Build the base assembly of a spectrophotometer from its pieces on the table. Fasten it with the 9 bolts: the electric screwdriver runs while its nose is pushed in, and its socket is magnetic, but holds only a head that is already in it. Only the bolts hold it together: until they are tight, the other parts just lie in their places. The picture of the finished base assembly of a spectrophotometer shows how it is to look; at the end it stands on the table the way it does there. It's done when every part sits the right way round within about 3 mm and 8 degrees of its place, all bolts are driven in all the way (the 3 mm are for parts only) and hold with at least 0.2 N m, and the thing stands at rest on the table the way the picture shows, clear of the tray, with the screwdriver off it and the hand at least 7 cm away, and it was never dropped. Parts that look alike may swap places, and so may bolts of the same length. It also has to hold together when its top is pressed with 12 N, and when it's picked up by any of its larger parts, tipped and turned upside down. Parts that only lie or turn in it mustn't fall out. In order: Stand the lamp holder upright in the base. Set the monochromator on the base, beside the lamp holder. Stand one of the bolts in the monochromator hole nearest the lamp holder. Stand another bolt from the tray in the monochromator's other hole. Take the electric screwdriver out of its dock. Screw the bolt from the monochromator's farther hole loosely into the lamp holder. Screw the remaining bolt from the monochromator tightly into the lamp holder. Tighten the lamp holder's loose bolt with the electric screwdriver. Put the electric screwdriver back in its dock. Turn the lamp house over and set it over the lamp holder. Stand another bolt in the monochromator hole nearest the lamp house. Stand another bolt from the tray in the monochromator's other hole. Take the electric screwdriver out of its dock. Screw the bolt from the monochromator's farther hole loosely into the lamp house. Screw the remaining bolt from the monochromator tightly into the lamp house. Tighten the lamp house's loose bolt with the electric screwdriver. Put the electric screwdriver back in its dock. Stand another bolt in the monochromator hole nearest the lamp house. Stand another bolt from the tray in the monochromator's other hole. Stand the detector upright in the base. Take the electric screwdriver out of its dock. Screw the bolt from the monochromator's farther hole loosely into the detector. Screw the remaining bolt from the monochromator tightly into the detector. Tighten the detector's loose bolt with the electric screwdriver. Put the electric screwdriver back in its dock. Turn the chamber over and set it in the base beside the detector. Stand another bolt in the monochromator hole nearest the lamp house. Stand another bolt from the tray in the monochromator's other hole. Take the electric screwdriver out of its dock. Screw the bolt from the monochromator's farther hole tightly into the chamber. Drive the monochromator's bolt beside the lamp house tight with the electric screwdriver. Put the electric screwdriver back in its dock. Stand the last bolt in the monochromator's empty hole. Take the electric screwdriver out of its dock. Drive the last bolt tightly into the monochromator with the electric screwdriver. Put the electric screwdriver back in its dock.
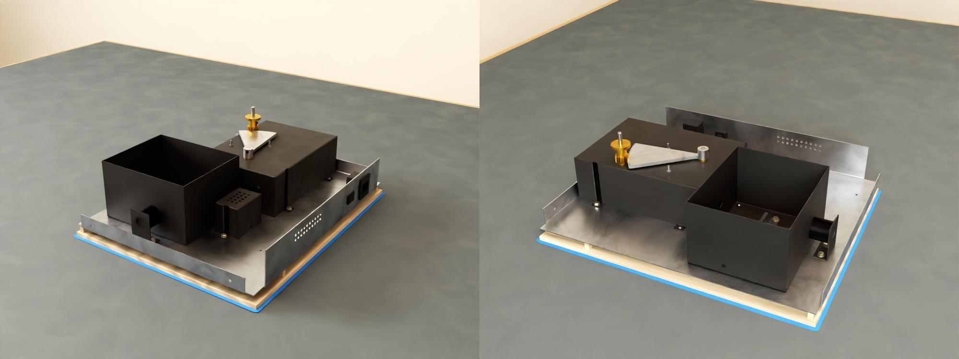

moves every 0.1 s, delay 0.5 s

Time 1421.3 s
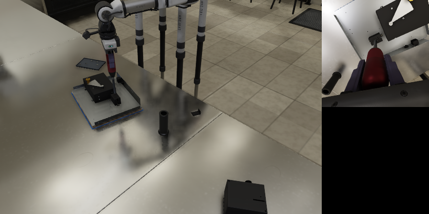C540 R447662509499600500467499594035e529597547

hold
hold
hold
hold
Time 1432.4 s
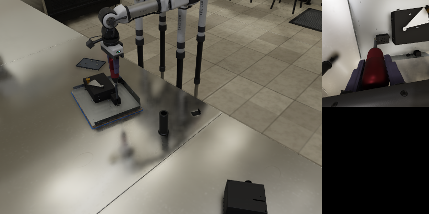C540 R450665503498600502440497580035e529598547

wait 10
R500501500
R500504500
R500506500e500509500
R500507501
R500508500e500511500
R500509500
R500510500e500512500
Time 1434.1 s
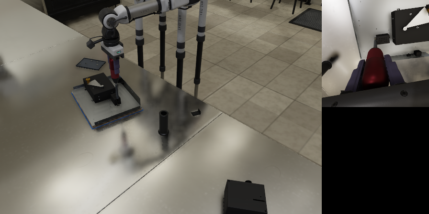C540 R451666502498600502440497580035e529598547

R500509500
R500509501e500511501
R500507500
R500506500
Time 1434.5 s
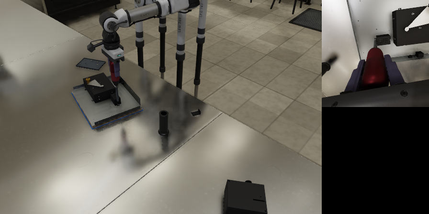C540 R451670503498600502440497580035e529602547

R500499500
hold
hold
hold
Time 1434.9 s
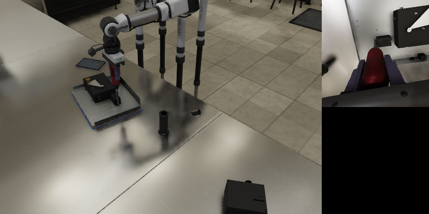C540 R450674503498600502440498580035e530607547

hold
hold
hold
hold
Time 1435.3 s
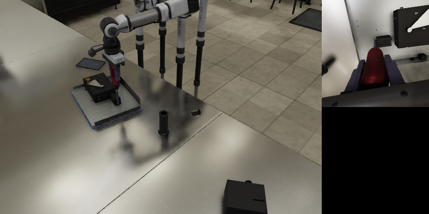C540 R450675503498600502440498580035e529608547

hold
hold
hold
hold
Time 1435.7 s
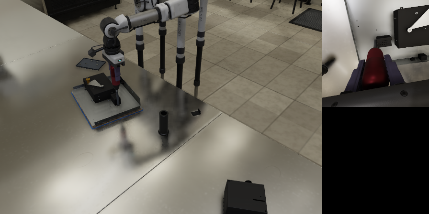C540 R450675503498600502440497580035e529608547

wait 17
R500501500
R500504500
R500506500e500507500
hold
hold
hold
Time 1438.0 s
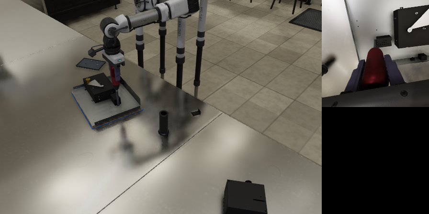C540 R450675503498600502440497580035e529608547

hold
hold
hold
hold
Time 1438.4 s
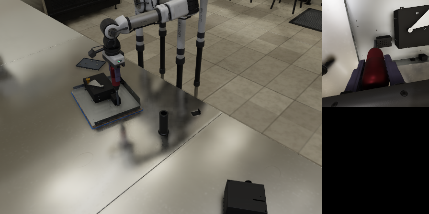C540 R450676503498600502440498580035e529610547

hold
hold
hold
hold
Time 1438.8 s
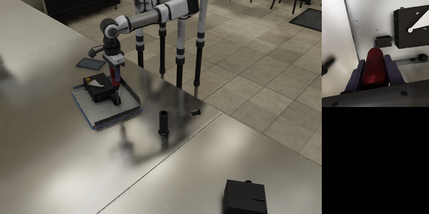C540 R450675503498600502440498580035e529609547

hold
hold
hold
hold
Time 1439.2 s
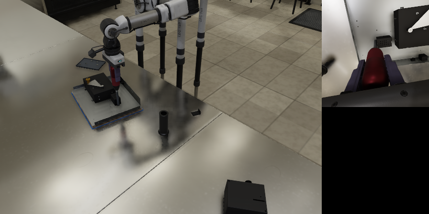C540 R450675503498600502440498580035e529609547

hold
hold
hold
hold
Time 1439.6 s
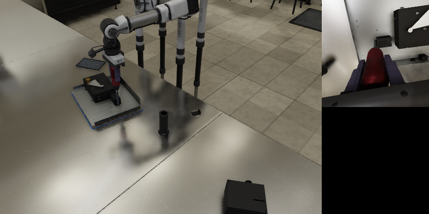C540 R450675503498600502440498580035e529609547

hold
hold
hold
hold
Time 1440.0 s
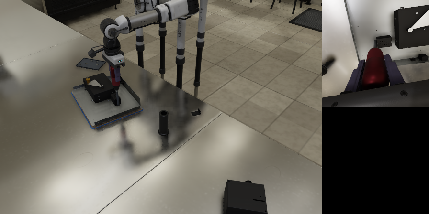C540 R450675503498600502440498580035e529609547

hold
hold
hold
hold
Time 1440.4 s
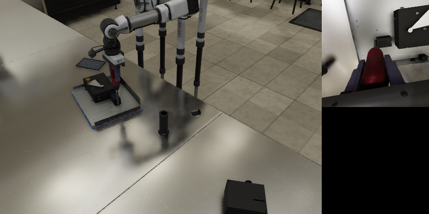C540 R450675503498600502440498580035e529609547

hold
hold
hold
hold
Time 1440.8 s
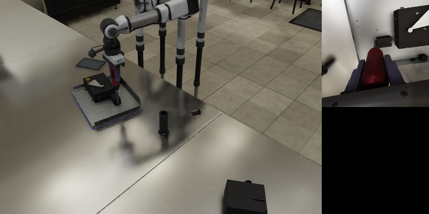C540 R450675503498600502440498580035e529609547

hold
hold
hold
hold
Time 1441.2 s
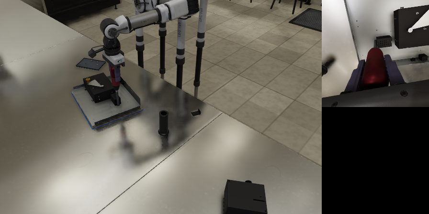C540 R450675503498600502440498580035e529609547

hold
hold
hold
hold
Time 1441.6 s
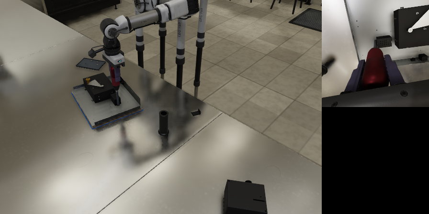C540 R450675503498600502440498580035e529609547

R500503501
hold
hold
R500504500
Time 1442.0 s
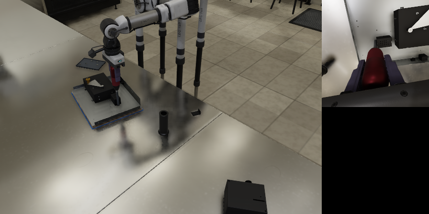C540 R450675503498600502440498580035e529609547

hold
hold
hold
hold
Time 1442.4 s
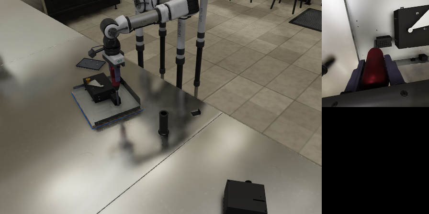C540 R450676503498600501440498580035e529609547

hold
R500504500
hold
hold
